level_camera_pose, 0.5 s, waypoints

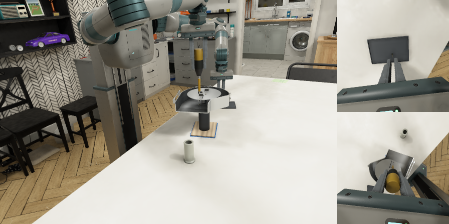R 110 229 943, 0 100 1, -99 0 10, 36. L 283 522 1303, 0 100 0, -99 0 11, 11. Base. Camera 563, -3 42 91, 100 8 0
R528557486500600501401500510036 L571630576500600500401500511011 B500500500

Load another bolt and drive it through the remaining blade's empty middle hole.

R528557486500600501400500510026 L571631576500600500401500511011
